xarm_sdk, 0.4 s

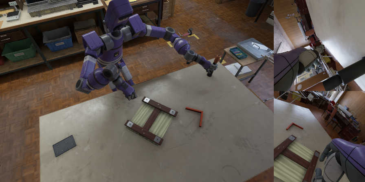R 557 -208 291, 0 0 -100, 94 34 0, 11, tips 18 29 106, 18 66 108, 6 43 74, -10 40 66. L 635 580 160, 24 92 -32, -96 27 6, 0, tips 64 -96 79, 23 -80 105, 4 -84 111, -13 -78 106. Base. Camera 1086 -489 1119, -51 33 -79, 60 80 -5
right.set_servo_cartesian([556.7, -208.1, 291.1, -179.8, 0.0, 109.6])
right.set_gripper_position(96)
right.move_thumb(17.9, 28.6, 106.1)
right.move_index(17.9, 65.6, 107.9)
right.move_middle(5.8, 43.4, 74.0)
right.move_ring(-9.9, 40.1, 66.0)
left.set_servo_cartesian([635.0, 579.7, 160.5, 169.5, 71.2, -115.5])
left.set_gripper_position(0)
left.move_thumb(64.4, -96.2, 79.3)
left.move_index(22.9, -80.5, 105.1)
left.move_middle(4.4, -84.0, 110.6)
left.move_ring(-13.1, -78.2, 105.7)
base.move(0.0, 0.0, 0.0)

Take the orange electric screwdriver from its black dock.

right.set_servo_cartesian([556.6, -208.0, 291.5, -179.8, 0.0, 109.6])
right.set_gripper_position(93)
right.move_thumb(17.8, 29.1, 106.1)
right.move_index(17.8, 65.2, 107.9)
right.move_middle(5.7, 43.3, 73.7)
right.move_ring(-9.9, 40.1, 65.4)
left.set_servo_cartesian([635.8, 628.9, 158.2, 169.8, 71.3, -115.4])
left.move_thumb(65.1, -95.7, 79.3)
left.move_index(22.5, -79.9, 105.1)
left.move_middle(4.3, -84.2, 110.6)
left.move_ring(-13.0, -78.1, 105.6)
